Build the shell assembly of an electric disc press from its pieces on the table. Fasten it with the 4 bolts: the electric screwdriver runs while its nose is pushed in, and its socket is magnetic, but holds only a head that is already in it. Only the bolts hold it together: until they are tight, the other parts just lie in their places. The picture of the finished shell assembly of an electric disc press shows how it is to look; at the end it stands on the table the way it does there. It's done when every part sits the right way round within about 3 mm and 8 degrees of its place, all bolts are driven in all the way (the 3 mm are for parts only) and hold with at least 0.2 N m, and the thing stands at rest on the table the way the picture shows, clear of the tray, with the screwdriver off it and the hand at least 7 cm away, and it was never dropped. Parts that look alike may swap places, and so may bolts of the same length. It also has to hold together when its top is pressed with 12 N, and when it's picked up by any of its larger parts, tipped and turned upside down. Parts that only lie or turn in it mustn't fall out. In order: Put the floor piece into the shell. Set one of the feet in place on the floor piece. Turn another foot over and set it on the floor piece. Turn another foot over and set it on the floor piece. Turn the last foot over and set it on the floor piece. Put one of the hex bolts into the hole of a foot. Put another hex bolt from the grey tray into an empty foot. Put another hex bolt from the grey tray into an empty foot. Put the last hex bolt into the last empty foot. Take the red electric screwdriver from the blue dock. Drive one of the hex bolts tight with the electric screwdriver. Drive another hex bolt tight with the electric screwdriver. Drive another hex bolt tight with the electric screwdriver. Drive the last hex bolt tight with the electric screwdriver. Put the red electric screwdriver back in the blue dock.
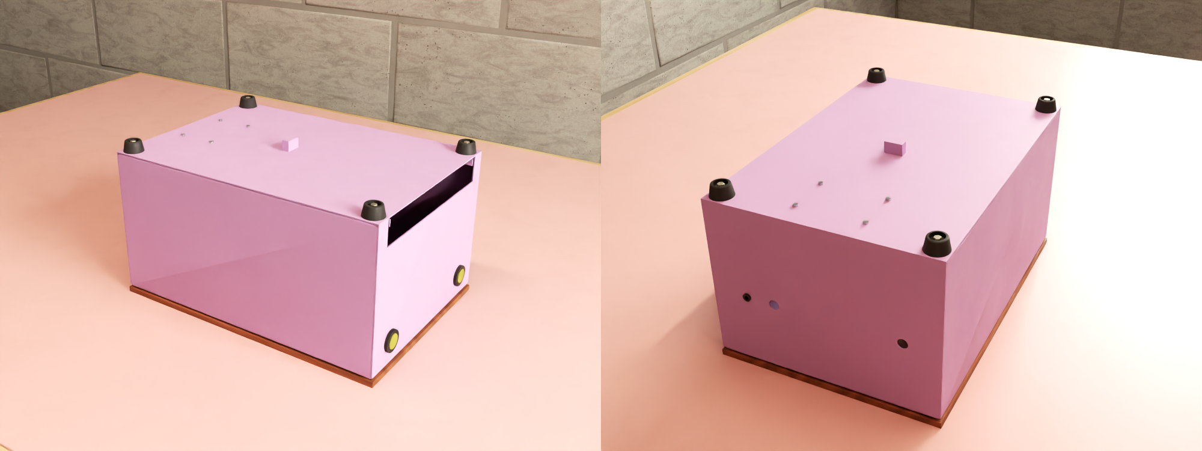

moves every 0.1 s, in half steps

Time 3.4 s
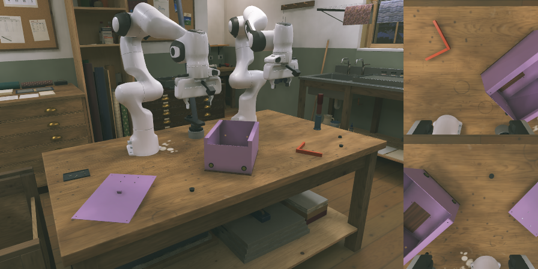C518 R496567540500600500414500449080e419483628 L596560604501600500414500450080e570483719

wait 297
R498498500 L502498500
R491496496500498500500 L507496504
R480496490500494500460 L518496510500500500460
R467500483502490500500 L533498517500500500460
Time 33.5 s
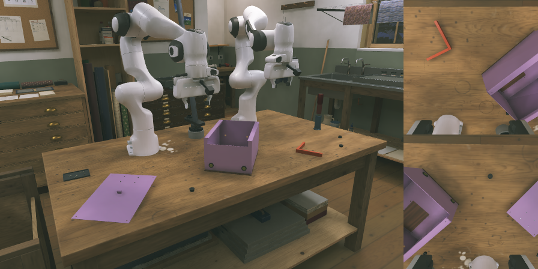C518 R493566539500600500415500448076e419483628 L597560605501600500414501450079e570483719

R452508476502484500500 L548504524500500500460
R434518471502480498500 L565512533500500500472
R425528467502476498500 L576522539
R420540464502474498500 L581532543
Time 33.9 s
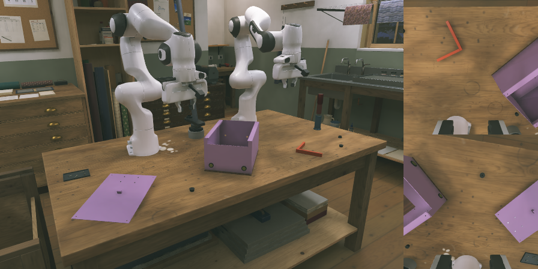C518 R481570533500600502423501436040e417483628 L610562612500600500413500450036e570483722

R420550464502476500500 L586540541
R417554465502478500500 L585546543
R417554465500478498500 L585550543
R417558465500478498500 L583550543
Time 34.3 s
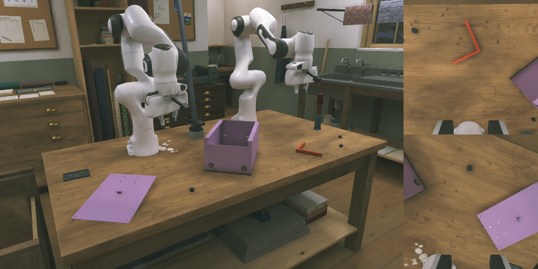C518 R465579526500600503435503424040e416483624 L626570620500600500413500450036e573483720

R421558466500480500500 L583552543
R423560468502482500500 L582550541
R425560467500480498500 L582550541
R425560467500480498500 L582552541
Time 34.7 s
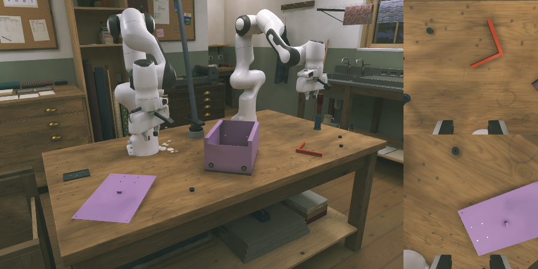C518 R446594518501600505450505414040e418484616 L646583630500600500413500450036e578483715

R427560469500480500500 L580554540
R429564470500480500500 L580554540
R429568470500480498500 L580556540
R431572470500478498500 L578558540
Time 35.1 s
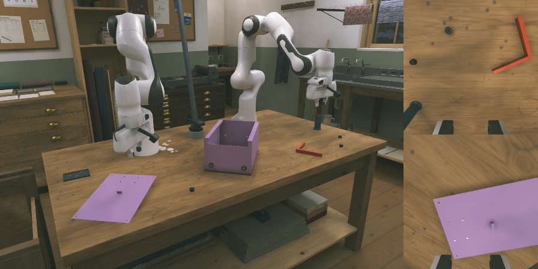C518 R430607512501600506465506407040e421486603 L663594639500600500413500450036e586485707

R434576471500478498500 L578558538
R442580474500482498500 L580560538
R451578482500486500500 L580562538
R462570486500488500500 L578564538
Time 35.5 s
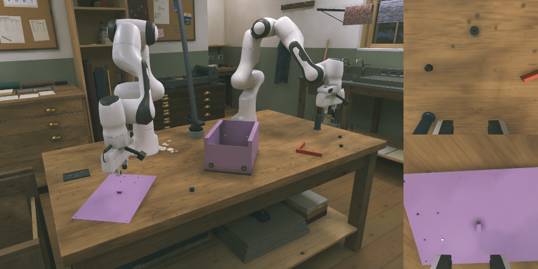C518 R419622507502600508478508403040e425493588 L678605646500600500413500450036e597489697

R475554491500492500500 L574564537
R487536495 L572564537
R495520497 L569566534
R498510500 L562570529
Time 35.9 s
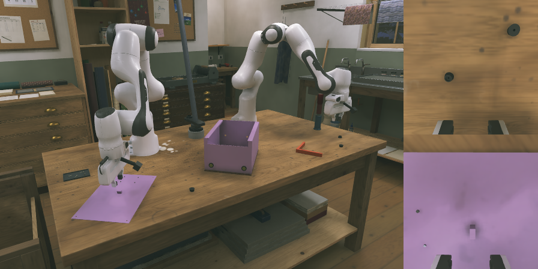C518 R414633506501600508483508402040e425497580 L696621655500600501413500450036e610497689

L550570524
L539562520
L526548513
L515532505
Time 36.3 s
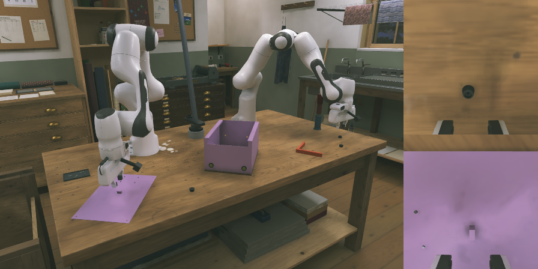C518 R414633506501600508482508402040e425497580 L705634660500600501413500450036e621506685

L506518499
hold
hold
L500500500
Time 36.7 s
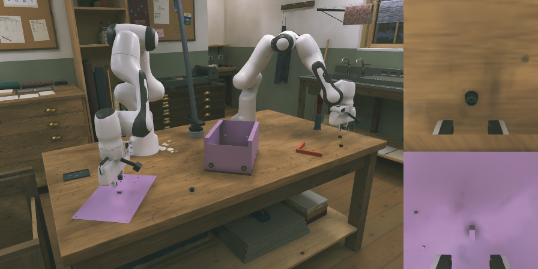C518 R414633506501600508482508402040e425497580 L705636660500600500413500450036e622508684

hold
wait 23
R500508500
R500516500
R502528500
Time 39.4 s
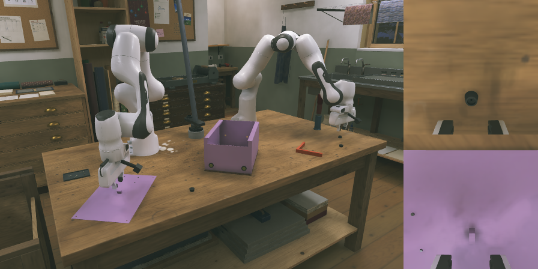C518 R414635506501600508482508402040e426498579 L705636660500600500413500450036e622508684

R502534500
R502534502
R502526500
R500518500
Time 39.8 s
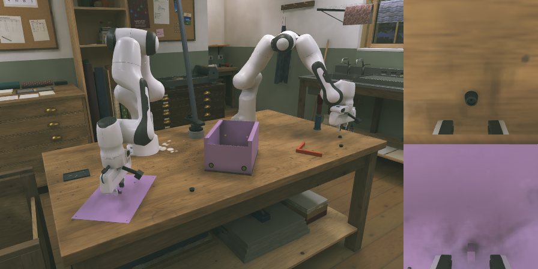C518 R414642506501600508482508402040e426502574 L705636660500600500413500450036e622508684

R498512502
R500508502
R502506500
R500506500
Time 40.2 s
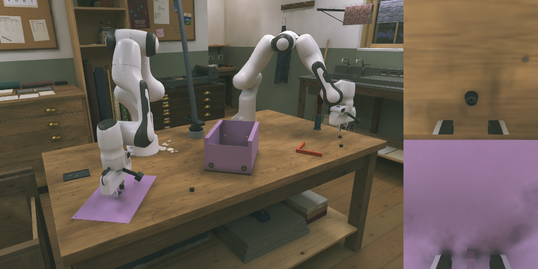C518 R414643506501600508482508402040e426503573 L705636660500600500413500450036e622508684

hold
hold
hold
R500500500500500500460
hold
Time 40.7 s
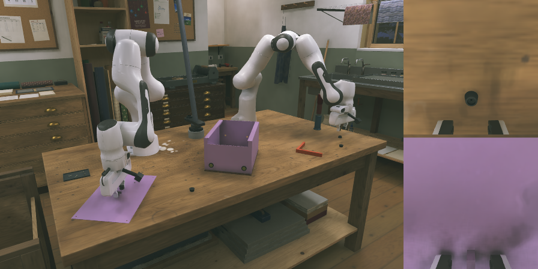C518 R414644506501600508482508402040e426503573 L705636660500600500413500450036e622508684

hold
hold
hold
hold
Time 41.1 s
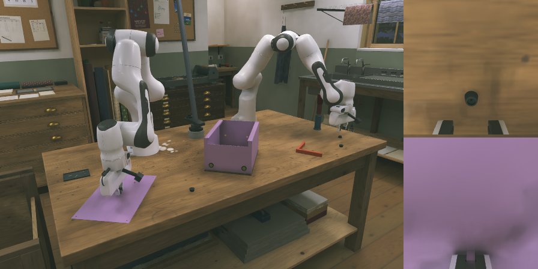C518 R414644506501600508482508402008e426503572 L705636660500600500413500450036e622508684

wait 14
R500498500
R500496500
R500492500
R500482500
R500468498
R502450498
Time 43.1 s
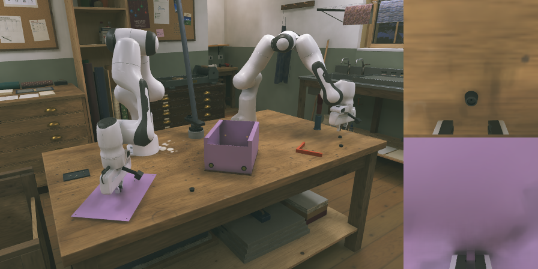C518 R414641506501600508482508402008e426502575 L705636660500600500413500450036e622508684

R505438503
R511426506
R520420512
R527414518
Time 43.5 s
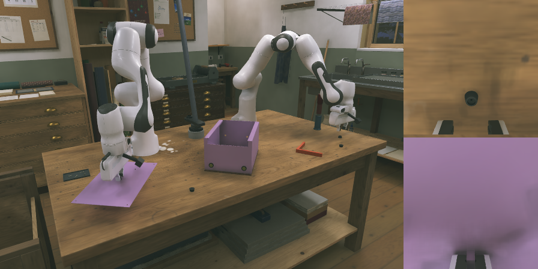C518 R416627508501600508482508402008e425494586 L705636660500600500413500450036e622508684

R538416526
R549422532
R560432538500500500500
R568440546
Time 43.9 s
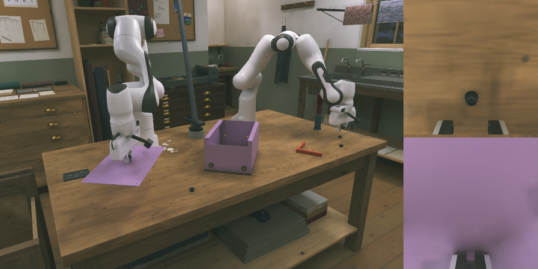C518 R426611514501600507481507402008e421486602 L705636660500600500413500450036e622508684

R571446551500500500500
R573450551500502500500
R577456552498502500500
R579462552
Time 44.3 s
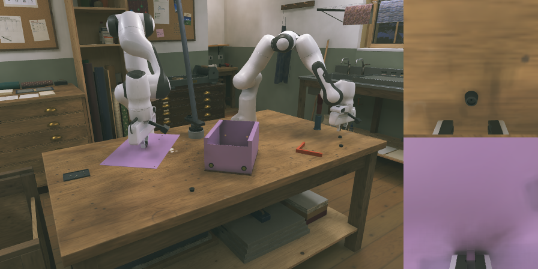C518 R442601525500600506479506402008e417483617 L705636660500600500413500450036e622508684

R581464553500500500500
R583466553500502500500
R585468556
R584472557498500498500
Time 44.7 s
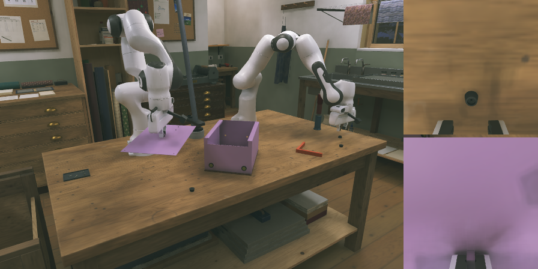C518 R459595537500600505478505403008e415483627 L705636660500600500413500450036e622508684

R586474558498500498500
R590476559498500500500
R592478559
R592478561500500500500
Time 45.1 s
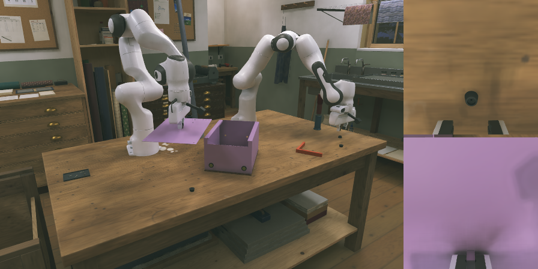C518 R478590549500600503477503403008e414483632 L705636660500600500413500450036e622508684

R590480561500502500500
R588482558498502500500
R588484558
R588486558498500498500
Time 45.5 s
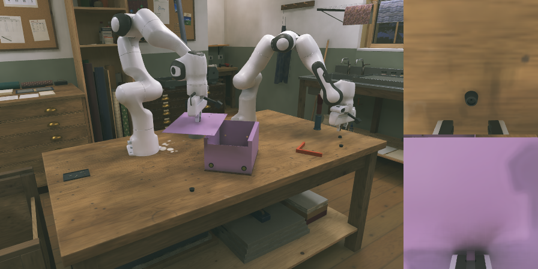C518 R496587562499600502474502403008e416483632 L705636660500600500413500450036e622508684

R588490560
R588492560498502500500
R588494560
R586498560
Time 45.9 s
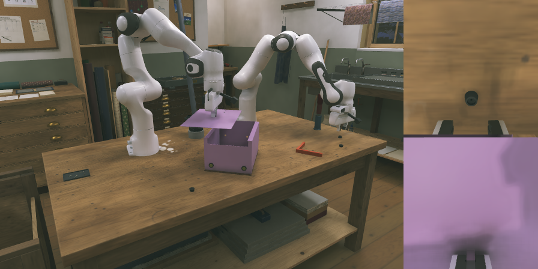C518 R512586573499600501472500404008e422483630 L705636660500600500413500450036e622508684

R582504557500500498500
R579512554498502498500
R572520549
R559530540
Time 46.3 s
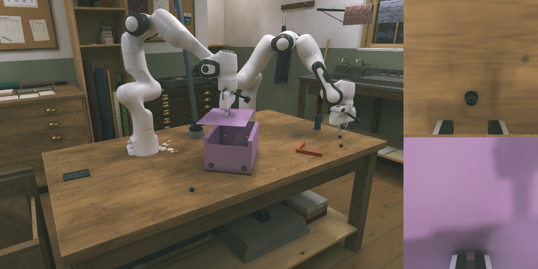C518 R531589586499600500471499404008e431484625 L705636660500600500413500450036e622508684

R545536529
R529542520
R516542511
R507536504500500500500
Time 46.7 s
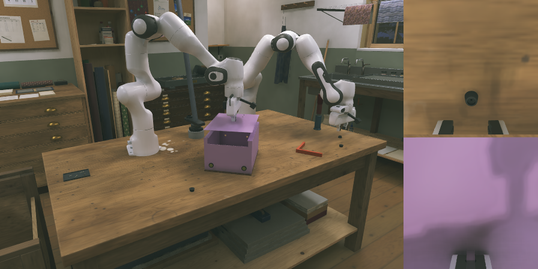C518 R537598591500600500471500404008e439486619 L705636660500600500413500450036e622508684

R504526501
R502514498
R500506500
R500500500
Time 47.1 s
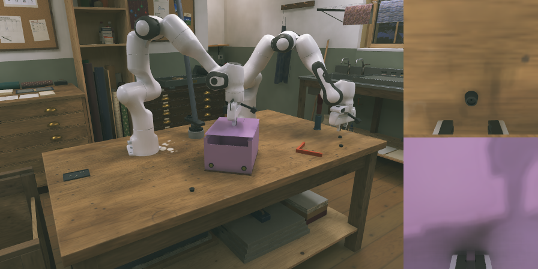C518 R538602591500600500471500404008e442487617 L705636660500600500413500450036e622508684

hold
hold
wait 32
R500498500
R498502498
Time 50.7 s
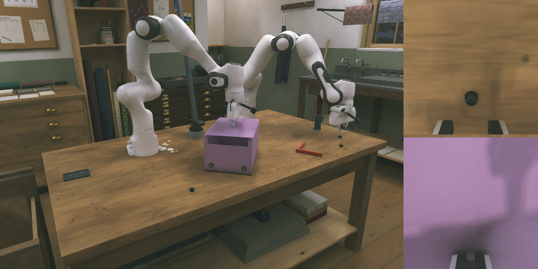C518 R538603591500600500471500404008e442487617 L705636660500600500413500450036e622508684

R496506497
R496510499
R498510502
R500506500
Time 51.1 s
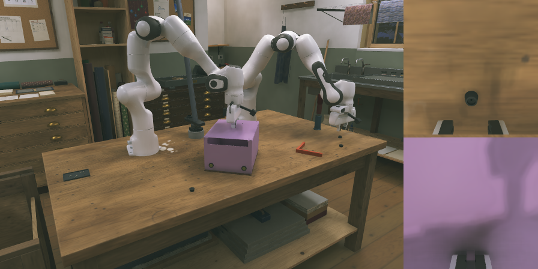C518 R537605591500600500471500404008e443488616 L705636660500600500413500450036e622508684

R502502500
hold
R500498500
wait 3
R500498500
hold
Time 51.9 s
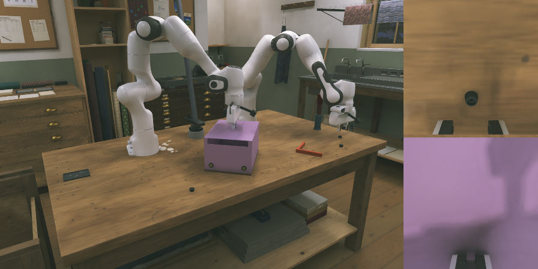C518 R537606591500600500471500404008e443488615 L705636660500600500413500450036e622508684

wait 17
R500502500500500500528
hold
hold
hold
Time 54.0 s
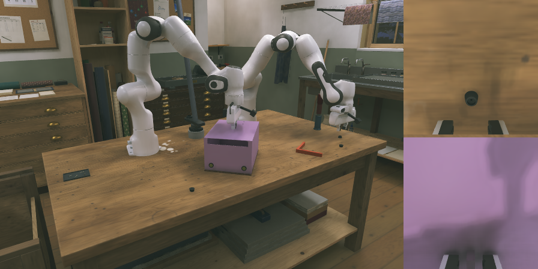C518 R538606591500600500471500404025e443488615 L705636660500600500413500450036e622508684

hold
hold
R500498500
R500494500
R500484500
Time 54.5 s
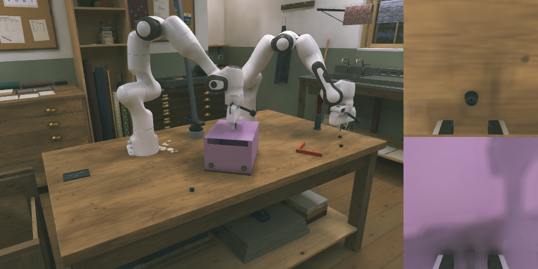C518 R537606591500600500471500404036e443488615 L705636660500600500413500450036e622508684

R500474498
R500468498
R500472500
R500480502
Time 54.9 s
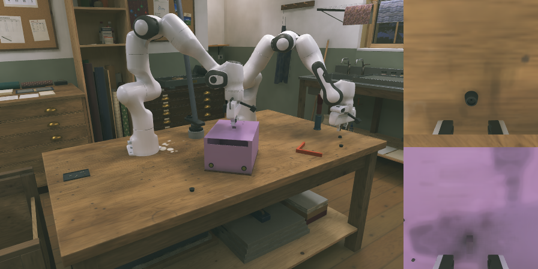C518 R537600590500600499471500404036e440486618 L705636660500600500413500450036e622508684

hold
R500498500
hold
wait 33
L500506500
